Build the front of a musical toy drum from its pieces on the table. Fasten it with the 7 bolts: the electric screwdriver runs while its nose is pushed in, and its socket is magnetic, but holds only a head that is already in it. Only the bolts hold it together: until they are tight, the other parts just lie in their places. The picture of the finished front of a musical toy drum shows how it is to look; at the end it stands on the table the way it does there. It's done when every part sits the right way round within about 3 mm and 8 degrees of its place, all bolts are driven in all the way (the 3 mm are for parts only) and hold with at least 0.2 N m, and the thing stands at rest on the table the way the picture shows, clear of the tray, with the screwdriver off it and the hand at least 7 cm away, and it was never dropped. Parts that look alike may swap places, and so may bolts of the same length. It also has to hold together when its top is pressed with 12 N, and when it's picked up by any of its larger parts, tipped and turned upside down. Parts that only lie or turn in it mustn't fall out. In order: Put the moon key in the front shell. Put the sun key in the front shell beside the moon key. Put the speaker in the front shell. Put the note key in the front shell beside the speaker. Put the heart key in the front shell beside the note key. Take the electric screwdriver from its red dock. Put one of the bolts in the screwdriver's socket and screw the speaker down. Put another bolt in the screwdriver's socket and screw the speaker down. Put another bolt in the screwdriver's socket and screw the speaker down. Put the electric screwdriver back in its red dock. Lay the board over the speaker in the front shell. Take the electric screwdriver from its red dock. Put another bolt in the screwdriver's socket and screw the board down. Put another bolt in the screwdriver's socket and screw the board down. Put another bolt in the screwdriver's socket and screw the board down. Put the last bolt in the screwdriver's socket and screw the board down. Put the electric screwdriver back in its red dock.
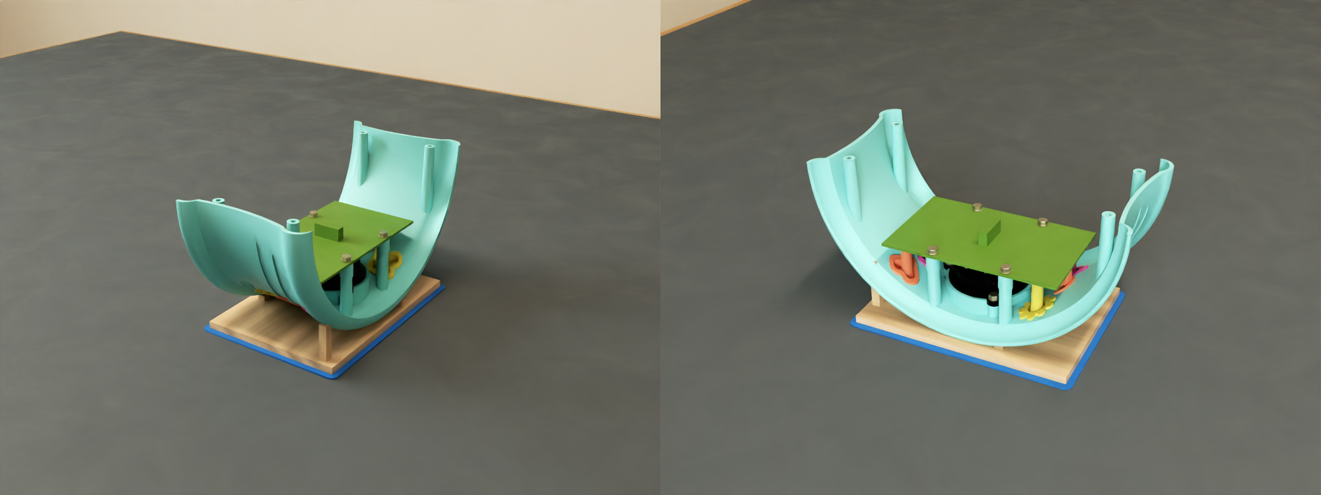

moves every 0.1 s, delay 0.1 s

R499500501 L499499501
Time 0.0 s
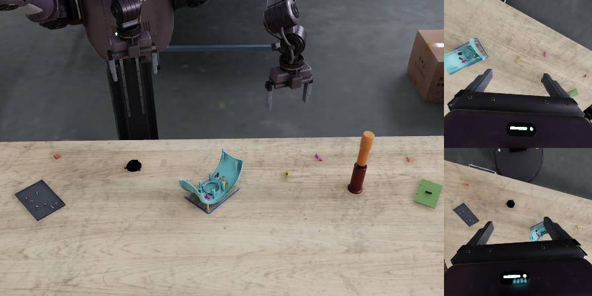C542 R434716570500600499594501533110e363637550 L548732555499600500594500533110e537642627

hold
hold
R498499501
hold
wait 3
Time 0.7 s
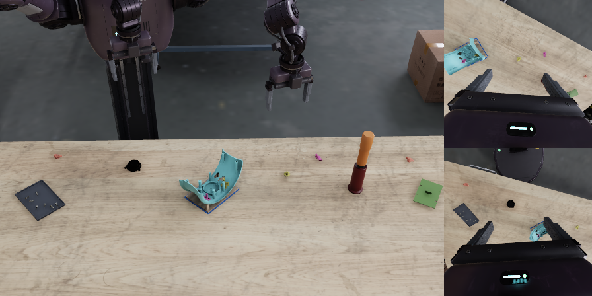C542 R434716570500600499594501533110e363637550 L548732555499600500594501533110e537642627

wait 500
B501504497
B504513489
B507524479
B511534470
B514542463
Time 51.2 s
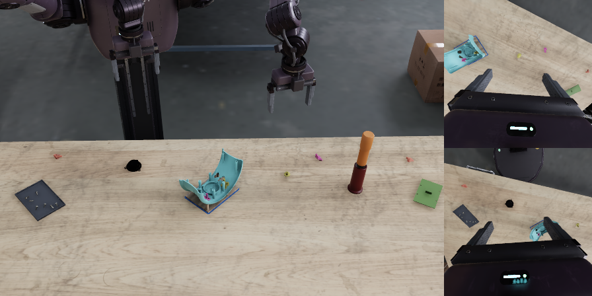C542 R437716570500600499596500529110e365637552 L551731549500600500596500529110e542642624

B516549458
B517553455
B518553453
B517551454
B516547458
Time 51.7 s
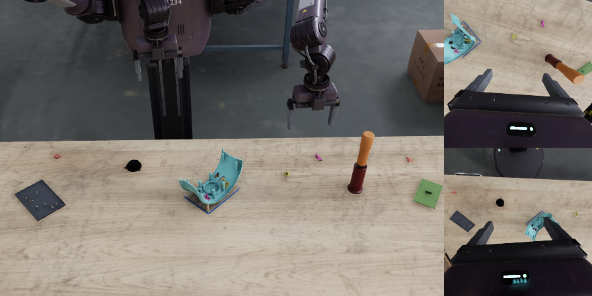C542 R455716567499600499599501512110e379637561 L563732528499600500599501512110e565642603

L496498501 B514542463
B511534470
B507524480
B504512490
hold
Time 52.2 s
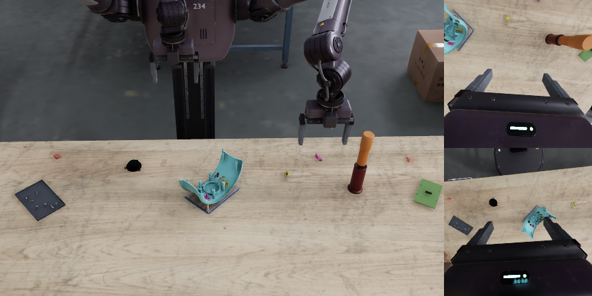C542 R465716563499600499600501501110e390637566 L569732511499600501600501501110e580642584

hold
hold
hold
hold
hold
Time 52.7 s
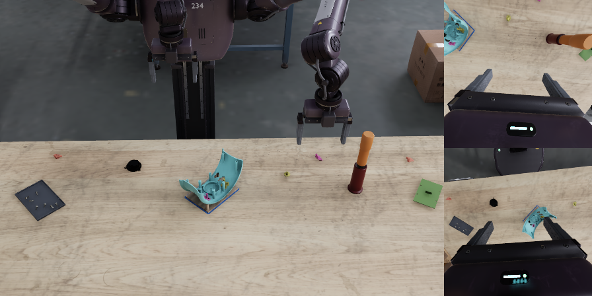C542 R464716563499600499600501501110e391637566 L568732511500600501600500501110e581642583

hold
hold
hold
hold
hold
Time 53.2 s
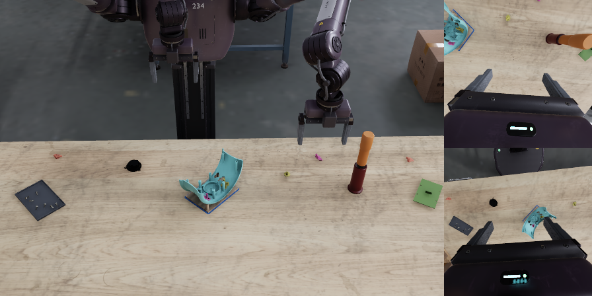C542 R464716563499600499600501501110e391637566 L568732511500600501600500501110e581642583

hold
hold
hold
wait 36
L499498501
L499495501
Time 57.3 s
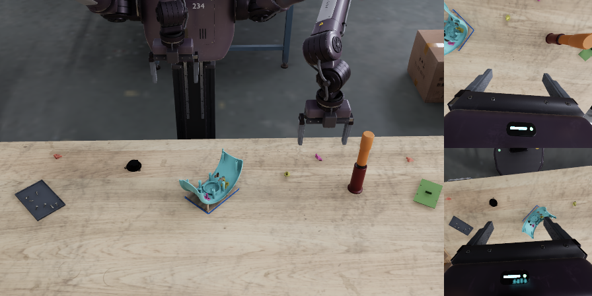C542 R465716563499600499600501501110e391637566 L568732511499600501600501501110e581642583

L499491502
L499487502
L499486502
L499488501
L498493501
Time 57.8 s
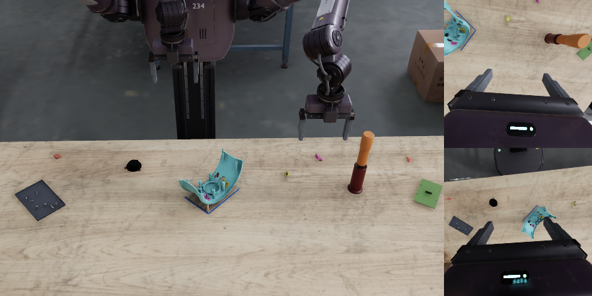C542 R465716563499600499600501501110e391637566 L568727512499600500600501501110e580640585

hold
L499498501
hold
hold
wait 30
L501498502
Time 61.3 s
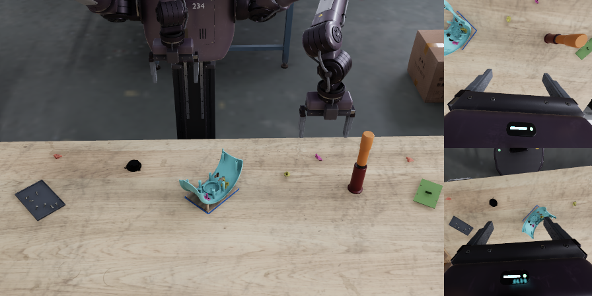C542 R465716563499600499600501501110e391637566 L568725511499600501600501501110e580640585

L504497502499501500500
L507495503499502500500
L510494504499503500500
L513492505498503499500
L515491506498503499500
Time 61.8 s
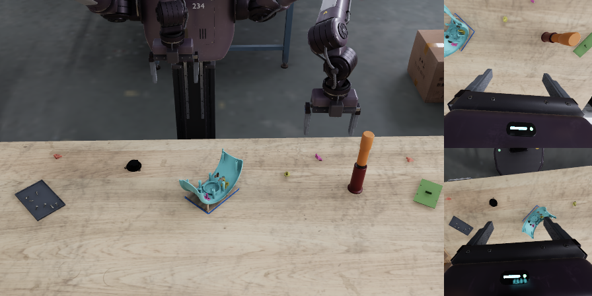C542 R465716563499600499600501501110e391637566 L573723512500600498600500497110e582639588

L517490507498504500500
L519490508497505500500e504496512
L522490509497506500500
L523489511497507500500
L524489513497508500500
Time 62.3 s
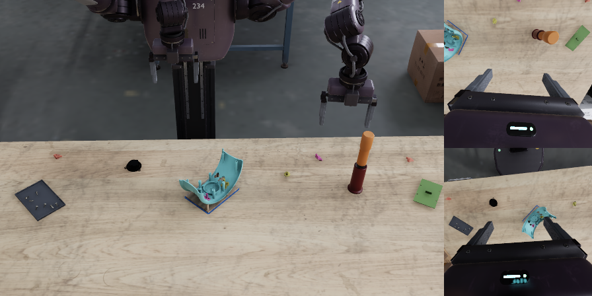C542 R465716563499600499600501501110e391637566 L585718516499600493599500486110e586638597

L524491514497508500500
L524492515496509500500e507500518
L523494517496510501500
L521495518496511501500
L520498518496512501500
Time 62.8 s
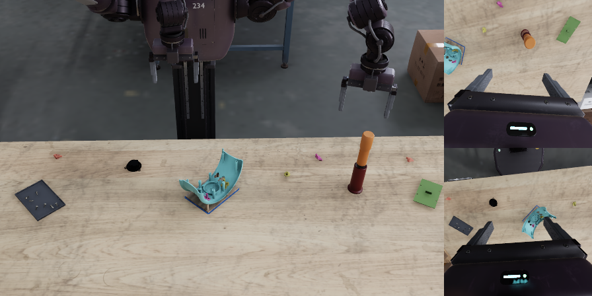C542 R465716563499600499600501501110e391637566 L598715524495599487595500468110e591640609

L519501518495513502500
L516504518495514502500e508510520
L512506518495516502500
L508508516494517502500
L504512514493519503500e510521516
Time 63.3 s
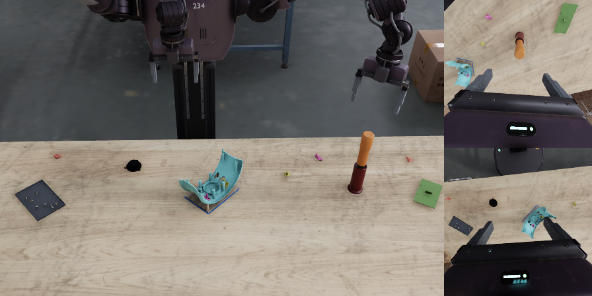C542 R465716563499600499600501501110e391637566 L606717533486597479582500442110e596647621

L500514512493520503500
L495516509492521503500e509524511
L490516506491523503500e510527508
L486517502490525502500e509527505
L481517498489526502500e507527501
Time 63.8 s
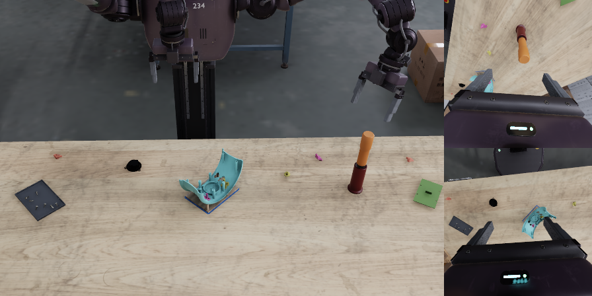C542 R465716563499600499600501501110e391637566 L604726537470591473551491414110e601660628

L476516495488527502500e506528498
L472514493486528501500e506528495
L469512490485529500500e505526491
L465510487484531500500e503524486
L463508486484531499500
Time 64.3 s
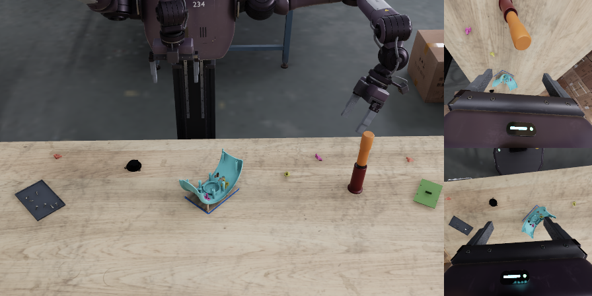C542 R465716563499600499600501501110e391637566 L588735531452583472500467405110e604674625

L461503485483531498500
L460501485482532497500
L460500487482533496500e499515475
L459499488482533495500e498509474
Re502502500 L460499490482533495500e497504474
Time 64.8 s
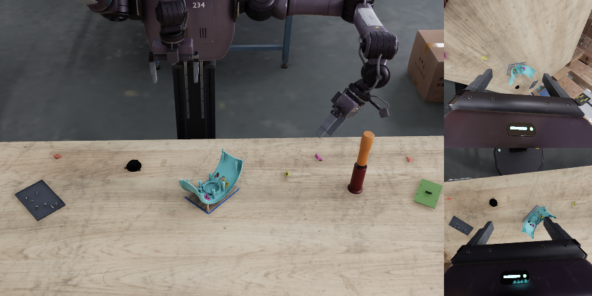C542 R465716563499600499600501501110e391636566 L569736524442578477451444433110e604681616

L461500492483533494500
L459495494481538492500e494496469
L463495496482536491500e493489471
Re501502500 L470500499485533491500e493488474
L476500501486532491500e492487476
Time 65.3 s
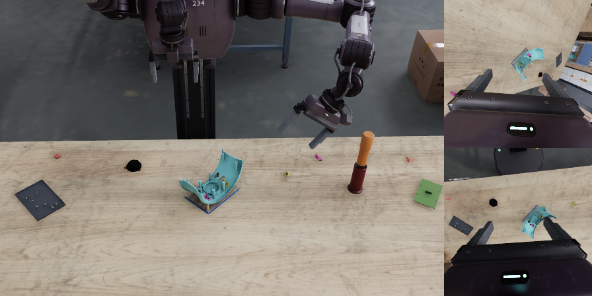C542 R464716563499600499600501501110e391636566 L548737520442581491419442501110e601680600

L480495501485533490500e491483477
L485495502487531490500e491480479
L490497503488529490500e490480482
L494496502489528490500e490479485
L498496502490526490500e490478486
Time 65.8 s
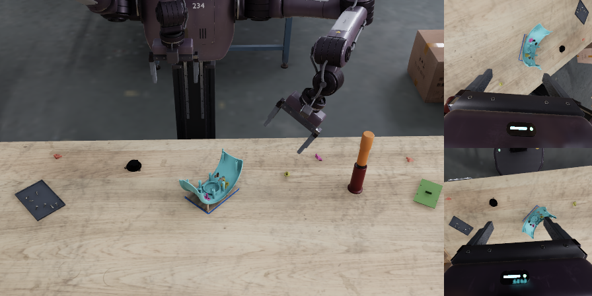C542 R465716563499600499600501501110e391637566 L541735521456590501428465560110e596669591

L502494502492524490500e490477489
L505494502493523490500e489477491
L508493502493521489500e490479493
L510492502494519490500e490478495
L511492502495518491500
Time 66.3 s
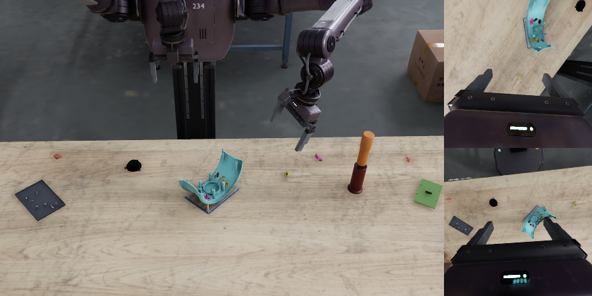C542 R465716563499600499600501501110e391637566 L545732521475597502456487589110e592657588

L512492502496516491500e490481498
L513491502497514491500
L513491502498513492500e491482499
L512492502498511493500
L511492502498510493500e493485501
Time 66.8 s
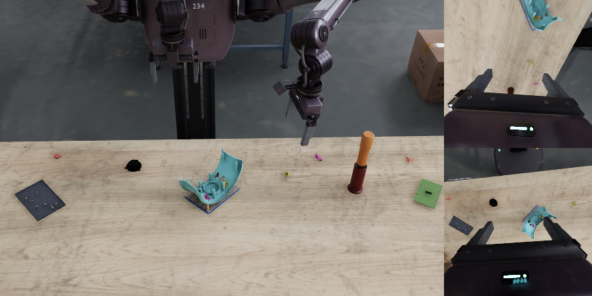C542 R465716563499600499600501501110e391637566 L552728522490600501480497598110e588649588

L510493503499508494500
L508492502499506495500e493489500
L507494502499505496500
L504495502500504497500
L503497502500503498500
